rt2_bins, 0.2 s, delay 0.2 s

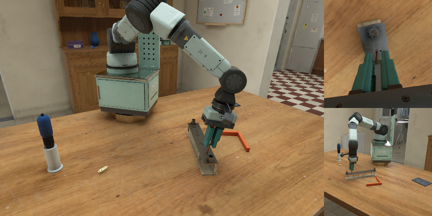R 310 415 96, 7 -18 -98, 30 -93 19, 14. Camera 911 387 472, -89 -21 -40, -24 97 2

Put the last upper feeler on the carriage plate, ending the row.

0 129 125 128 142 132 128 254
